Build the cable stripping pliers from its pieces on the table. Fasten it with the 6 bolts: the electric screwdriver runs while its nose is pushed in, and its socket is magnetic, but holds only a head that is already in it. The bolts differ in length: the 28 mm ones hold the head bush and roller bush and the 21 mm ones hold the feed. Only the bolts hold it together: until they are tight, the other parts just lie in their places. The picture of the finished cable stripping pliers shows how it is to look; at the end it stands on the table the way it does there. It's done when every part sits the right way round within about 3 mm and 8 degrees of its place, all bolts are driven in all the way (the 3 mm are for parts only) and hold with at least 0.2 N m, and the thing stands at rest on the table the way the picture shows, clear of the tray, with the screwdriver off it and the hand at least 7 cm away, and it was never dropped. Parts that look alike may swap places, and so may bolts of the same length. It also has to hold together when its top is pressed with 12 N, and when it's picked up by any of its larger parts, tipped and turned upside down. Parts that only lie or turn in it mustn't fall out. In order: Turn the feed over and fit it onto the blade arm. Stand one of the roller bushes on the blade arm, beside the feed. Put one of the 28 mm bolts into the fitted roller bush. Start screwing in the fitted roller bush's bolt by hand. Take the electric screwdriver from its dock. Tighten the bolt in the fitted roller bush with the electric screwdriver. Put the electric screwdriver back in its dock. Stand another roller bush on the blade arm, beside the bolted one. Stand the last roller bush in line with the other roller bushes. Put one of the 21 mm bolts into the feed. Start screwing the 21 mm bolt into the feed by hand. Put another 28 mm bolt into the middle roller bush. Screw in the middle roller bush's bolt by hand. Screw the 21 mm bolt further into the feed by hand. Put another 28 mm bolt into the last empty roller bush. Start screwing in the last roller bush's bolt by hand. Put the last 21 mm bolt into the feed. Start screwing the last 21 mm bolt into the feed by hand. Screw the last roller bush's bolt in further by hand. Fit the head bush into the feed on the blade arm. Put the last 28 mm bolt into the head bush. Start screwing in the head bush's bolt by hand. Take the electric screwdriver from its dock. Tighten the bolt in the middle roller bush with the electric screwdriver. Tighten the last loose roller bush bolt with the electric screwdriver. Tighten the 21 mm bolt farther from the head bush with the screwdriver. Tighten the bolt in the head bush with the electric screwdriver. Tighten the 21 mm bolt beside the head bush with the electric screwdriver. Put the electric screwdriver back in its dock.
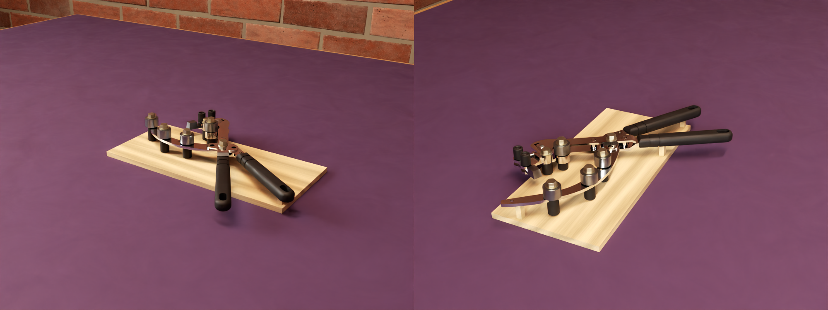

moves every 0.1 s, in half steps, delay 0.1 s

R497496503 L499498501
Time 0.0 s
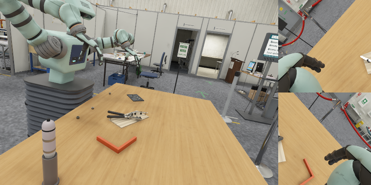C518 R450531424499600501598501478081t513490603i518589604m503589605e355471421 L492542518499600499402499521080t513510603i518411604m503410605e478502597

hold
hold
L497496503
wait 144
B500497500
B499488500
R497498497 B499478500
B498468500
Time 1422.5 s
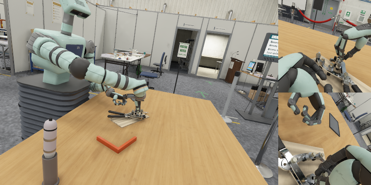C518 R513601465514599501504499600000t513534603i520544605m505546604e441539419 L485603480527550417405500469004t515473590i515448591m505464562e412601569

R497498503
R496500502
hold
hold
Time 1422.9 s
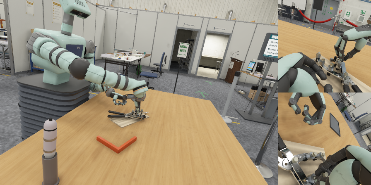C518 R513601465514599501504499600000t513534603i520544605m505546604e441539419 L485603480527550417405500469004t515473590i515448591m505464562e412601569

R499498501
hold
R497498503
hold
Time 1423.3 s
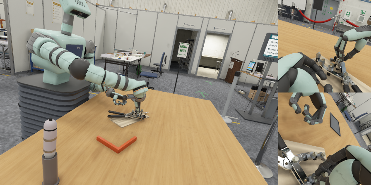C518 R513601465514599501504499600000t513534603i520544605m505546604e441539420 L485603480527550417405500469004t515473590i515448591m505464562e412601569

hold
hold
hold
hold
hold
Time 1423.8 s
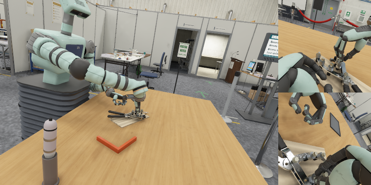C518 R513602465514599501504499600000t513534603i520544605m505546604e441539420 L485603480527550417405500469004t515473590i515448591m505464562e412601569

hold
hold
hold
hold
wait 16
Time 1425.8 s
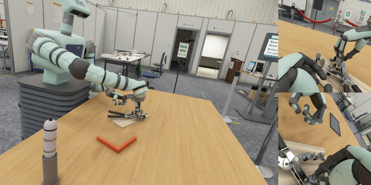C518 R513602465514599501504499600000t513534603i520544605m505546604e441539420 L485603480527550417405500469004t515473590i515448591m505464562e412601569

hold
hold
hold
hold
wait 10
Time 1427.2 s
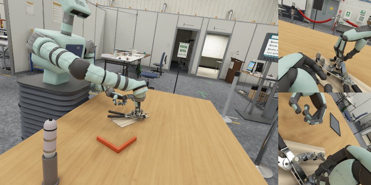C518 R513602465514599501504499600000t513534603i520544605m505546604e441539420 L485603480527550417405500469004t515473590i515448591m505464562e412601569

hold
hold
hold
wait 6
R499498501500500503500
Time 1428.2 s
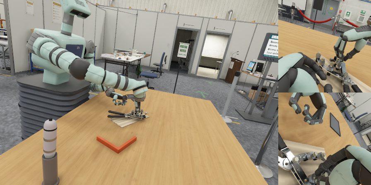C518 R513602465514599501504499600000t513534603i520544605m505546604e441539420 L485603480527550417405500469004t515473590i515448591m505464562e412601569

R500498503500500506500
R500500503502500507500
R500504503502500510500
R497504503500500508500e508516524
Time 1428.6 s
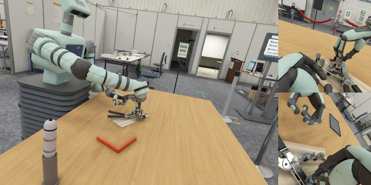C518 R513603466508600502504498600000t513534603i520544605m505546604e443541423 L485603480527550417405500469004t515473590i515448591m505464562e412601569

R497500503
hold
hold
Rt500499501i500502500m500501501
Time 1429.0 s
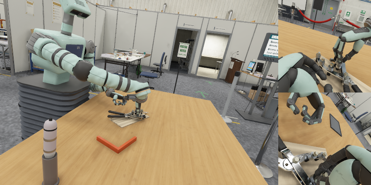C518 R513603466506600502504498600000t513534603i520544605m505546604e443542424 L485603480527550417405500469004t515473590i515448591m505464562e412601569

Rt499495501i500505500m500504501
Rt499493501i500507500m500506501
Rt500493501i500507501m500506501
hold
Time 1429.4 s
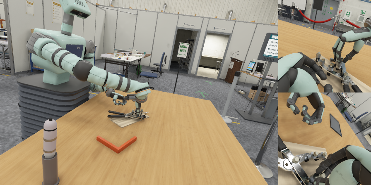C518 R513603466506600502504498600010t512528604i520551605m505551605e443542424 L485603480527550417405500469004t515473590i515448591m505464562e412601569

Rt500498500i500502500
hold
hold
hold
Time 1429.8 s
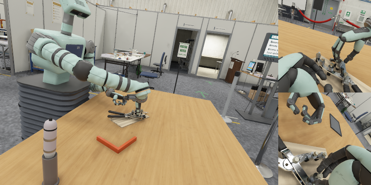C518 R513603466506600502504498600014t513526604i520553605m505553606e443542424 L485603480527550417405500469004t515473590i515448591m505464562e412601569

hold
hold
hold
hold
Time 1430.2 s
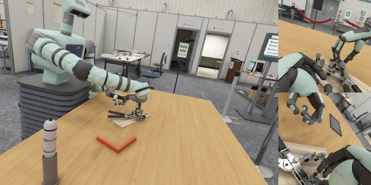C518 R513603466506600502504498600014t513526604i520553605m505553606e443542424 L485603480527550417405500469004t515473590i515448591m505464562e412601569

hold
Ri500499500
hold
hold
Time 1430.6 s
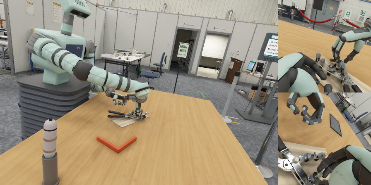C518 R513603466506600502504498600014t513526604i520554605m505553606e443542424 L485603480527550417405500469004t515473590i515448591m505464562e412601569

Ri500498500
hold
hold
hold
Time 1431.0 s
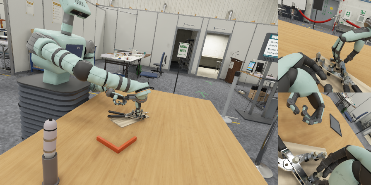C518 R513603466506600502504498600014t513526604i520553606m505553606e443542424 L485603480527550417405500469004t515473590i515448591m505464562e412601569

hold
hold
hold
hold
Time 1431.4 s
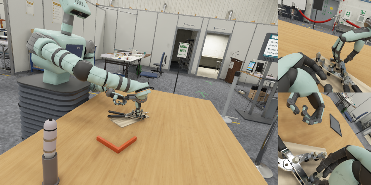C518 R513603466506600502504498600014t513526604i520553606m505553606e443542424 L485603480527550417405500469004t515473590i515448591m505464562e412601569

hold
hold
hold
hold
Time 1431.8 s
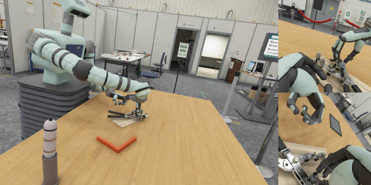C518 R513603466506600502504498600014t513526604i520552606m505553606e443542424 L485603480527550417405500469004t515473590i515448591m505464562e412601569

Ri499500499
hold
hold
Ri500501500
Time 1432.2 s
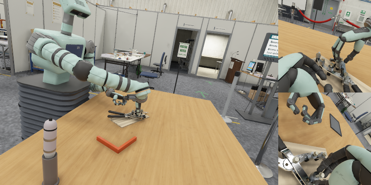C518 R513603466506600502504498600014t513526604i519552605m505553606e443542424 L485603480527550417405500469004t515473590i515448591m505464562e412601569

hold
hold
hold
hold
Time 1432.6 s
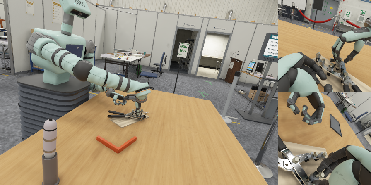C518 R513603466506600502504498600014t513526604i519553605m505553606e443542424 L485603480527550417405500469004t515473590i515448591m505464562e412601569

hold
hold
hold
hold
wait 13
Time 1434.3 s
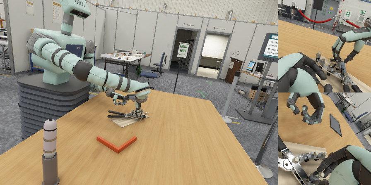C518 R513603466506600502504498600014t513526604i519553605m505553606e443542424 L485603480527550417405500469004t515473590i515448591m505464562e412601569

hold
hold
hold
hold
hold
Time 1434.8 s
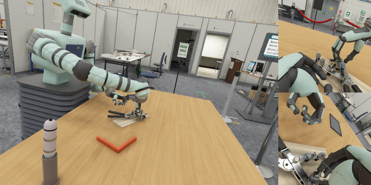C518 R513603466506600502504498600014t513526604i519553605m505553606e443542424 L485603480527550417405500469004t515473590i515448591m505464562e412601569

hold
hold
hold
hold
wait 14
